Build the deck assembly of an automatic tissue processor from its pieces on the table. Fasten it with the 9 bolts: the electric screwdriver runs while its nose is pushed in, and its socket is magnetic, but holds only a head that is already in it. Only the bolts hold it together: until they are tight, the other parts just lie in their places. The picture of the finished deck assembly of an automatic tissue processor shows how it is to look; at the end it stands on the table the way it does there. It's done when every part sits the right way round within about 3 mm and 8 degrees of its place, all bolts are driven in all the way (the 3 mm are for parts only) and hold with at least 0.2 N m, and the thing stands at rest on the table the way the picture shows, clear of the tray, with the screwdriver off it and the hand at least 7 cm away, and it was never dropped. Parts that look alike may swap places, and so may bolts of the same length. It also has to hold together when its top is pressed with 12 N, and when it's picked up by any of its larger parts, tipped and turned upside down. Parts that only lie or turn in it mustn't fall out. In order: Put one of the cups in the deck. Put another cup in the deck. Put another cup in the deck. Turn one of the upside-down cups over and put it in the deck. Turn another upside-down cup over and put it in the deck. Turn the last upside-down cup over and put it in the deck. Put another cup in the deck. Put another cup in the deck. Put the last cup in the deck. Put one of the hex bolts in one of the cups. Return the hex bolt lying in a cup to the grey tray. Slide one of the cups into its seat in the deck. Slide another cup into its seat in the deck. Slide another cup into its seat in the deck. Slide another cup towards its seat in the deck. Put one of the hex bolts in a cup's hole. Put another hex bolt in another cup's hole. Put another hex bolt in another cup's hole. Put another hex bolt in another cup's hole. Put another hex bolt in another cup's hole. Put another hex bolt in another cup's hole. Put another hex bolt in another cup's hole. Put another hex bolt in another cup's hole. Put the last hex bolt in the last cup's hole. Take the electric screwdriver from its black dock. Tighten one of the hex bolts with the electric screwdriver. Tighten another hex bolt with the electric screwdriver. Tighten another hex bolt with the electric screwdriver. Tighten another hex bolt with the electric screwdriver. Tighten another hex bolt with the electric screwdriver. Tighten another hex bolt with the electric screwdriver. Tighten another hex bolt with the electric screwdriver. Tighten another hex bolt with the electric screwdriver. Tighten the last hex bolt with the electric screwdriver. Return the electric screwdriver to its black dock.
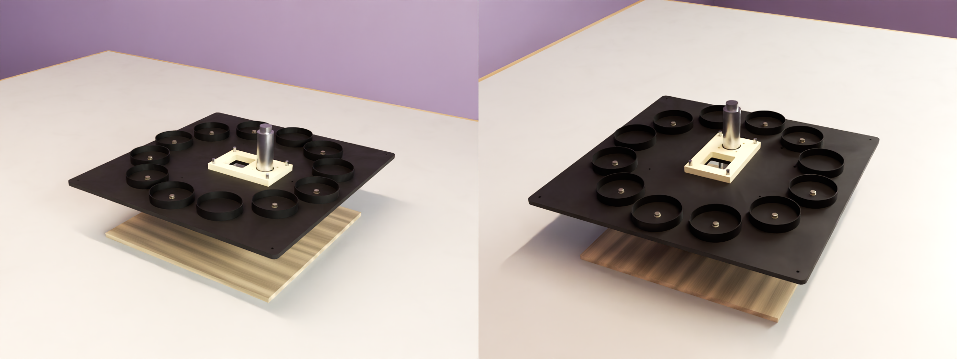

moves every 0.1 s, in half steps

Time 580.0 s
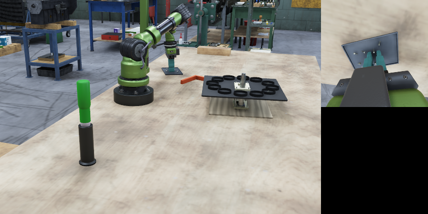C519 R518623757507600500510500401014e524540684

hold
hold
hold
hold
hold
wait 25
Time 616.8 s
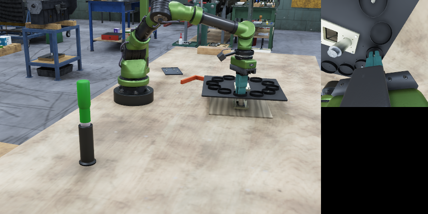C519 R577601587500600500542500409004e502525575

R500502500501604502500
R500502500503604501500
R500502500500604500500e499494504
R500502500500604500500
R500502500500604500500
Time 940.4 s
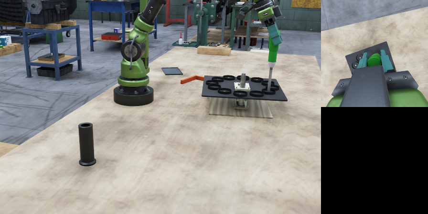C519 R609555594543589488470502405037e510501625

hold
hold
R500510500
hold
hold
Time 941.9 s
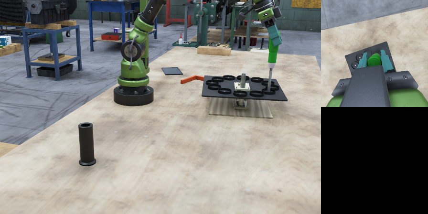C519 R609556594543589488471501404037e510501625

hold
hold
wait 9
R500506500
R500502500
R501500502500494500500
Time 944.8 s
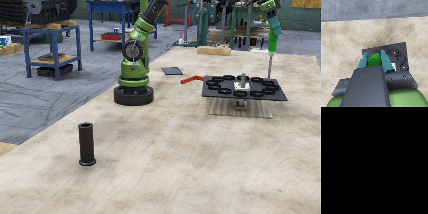C519 R616550622545589495486501401037e513503632

R502510512502498499500
R501508504
R500504500
hold
hold
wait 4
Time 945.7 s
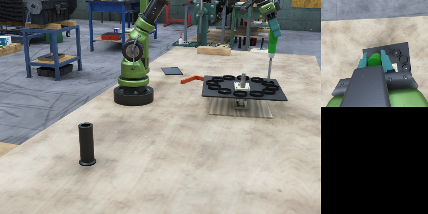C519 R616552623545589496487502401037e513503632

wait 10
R498500501
R498504501
R500506500
R500504500
R500504500
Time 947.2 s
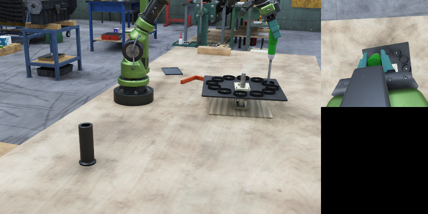C519 R616554623545589496487502401037e513503632

R500506500
R500508500
R500510500
R500512500
R500512500
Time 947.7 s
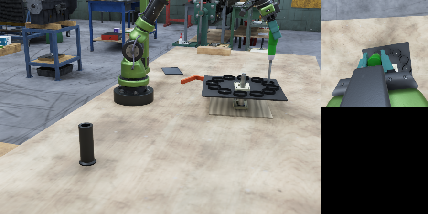C519 R616554623545589496487502401037e513503632

R500512500
hold
R499512503
R499512504
R501512502
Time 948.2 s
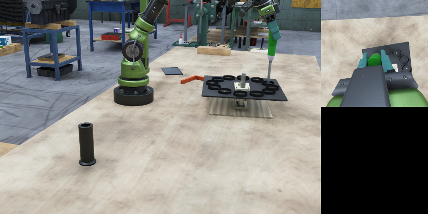C519 R616555623545589496487502401037e513502632

hold
hold
R503510501
hold
R501510502
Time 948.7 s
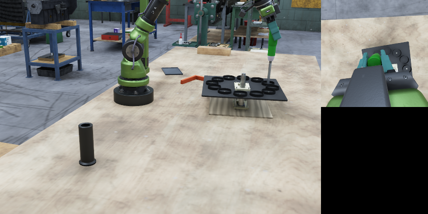C519 R616555623545589495487502401037e513503632

hold
R500510500
hold
R502510499
hold
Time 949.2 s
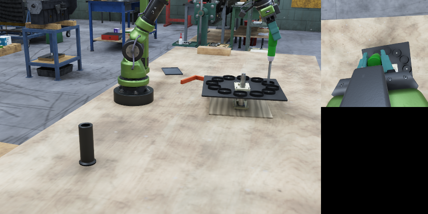C519 R616555623545589496487502401037e513503632

hold
hold
hold
R500510500
hold
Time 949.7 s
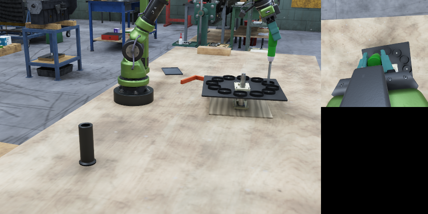C519 R616556623545589496487502401037e513503632

hold
R502510499
hold
hold
R500510500
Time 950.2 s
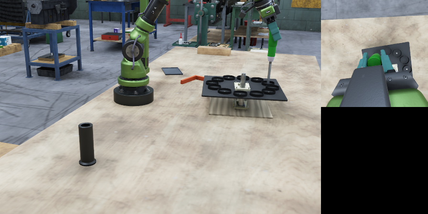C519 R616556623545589496487502401037e513503632

hold
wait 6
R500508500
R500504500
R501502502500498500500
R501500502500492500500
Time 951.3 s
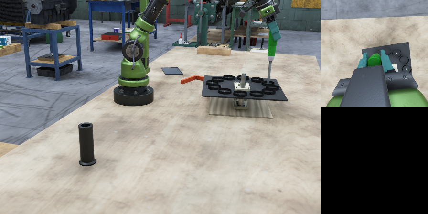C519 R616555624545589496488501401037e513502632

R501498502500490500500
R500496500
R500488500
R500480500
R499472503
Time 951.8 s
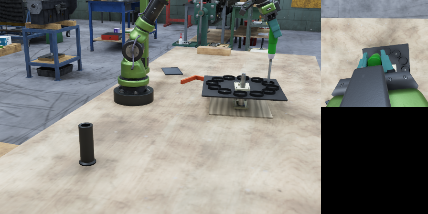C519 R616553624545589498492502400037e513503631

R494472508500498500500
R489476518500496500500
R481484532500492500500
R473492545500488500500
R471500550500488500500
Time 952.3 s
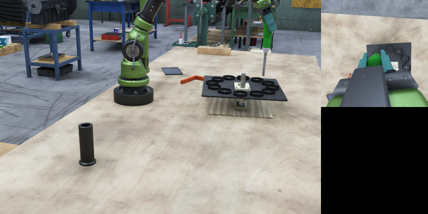C519 R611548632545589501499501400037e508500632

R475508544500490500500
R483512529501492502500
R492512513
R498510505500498500500
R498506501
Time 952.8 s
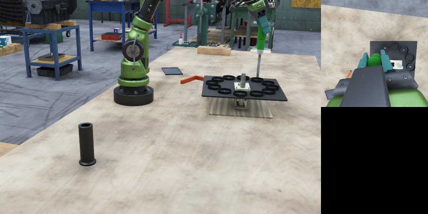C519 R608552637545589503504501400037e505499634

R498504501
hold
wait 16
R500500500
R500502500
R500504500
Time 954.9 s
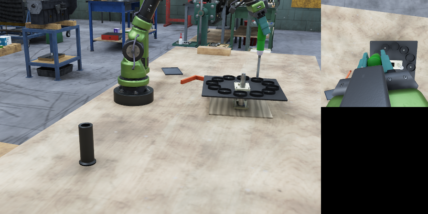C519 R608552637545589503504501400037e505499634

R502506499
R500506500
R499506498
R500506500
R500510500
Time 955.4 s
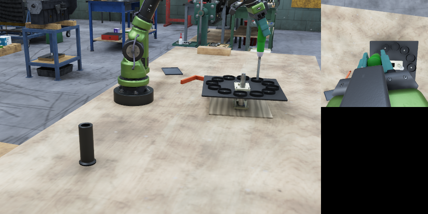C519 R609554637545589503504502400037e505499634

R498512501
R500512500
R500512500
R500512500
R501514502
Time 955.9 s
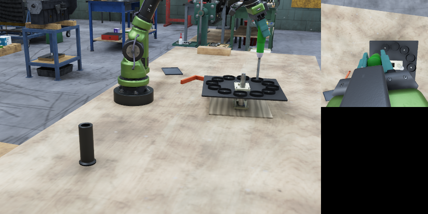C519 R608555637545589503504501400037e505499634

R500512500
hold
hold
R500510500
hold
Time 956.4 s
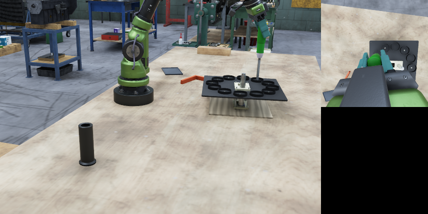C519 R608555637545589503504501400037e505499634

R500510500
hold
hold
hold
R501510502
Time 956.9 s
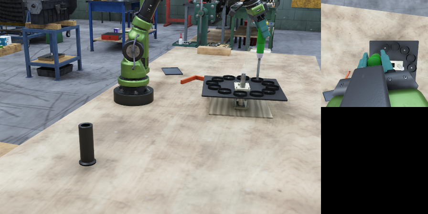C519 R608555637545589503504501400037e505499634

hold
hold
hold
hold
hold
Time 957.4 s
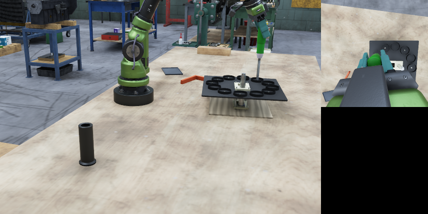C519 R608555637545589503504501400037e505499634

hold
hold
R501510502
hold
hold
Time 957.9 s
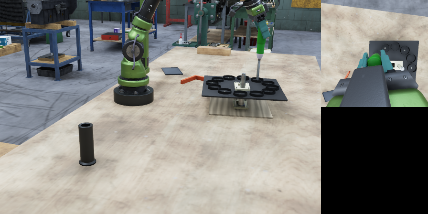C519 R608556637545589503505501400037e505499634

hold
hold
hold
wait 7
R500506500
R500504500
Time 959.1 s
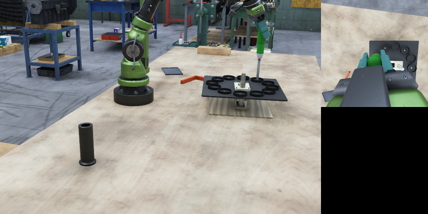C519 R608556637545589503504501400037e505499634

R501500502502496499500
R501500502502490499500
R501498502
R501494502502496499500
R501486502500498500500
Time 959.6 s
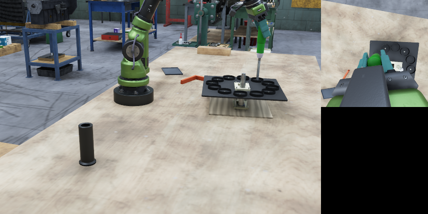C519 R608555637545589505509501400037e505499633

R500478500
R496474501
R492474503
R480476509500502500500
R465484516500504500500
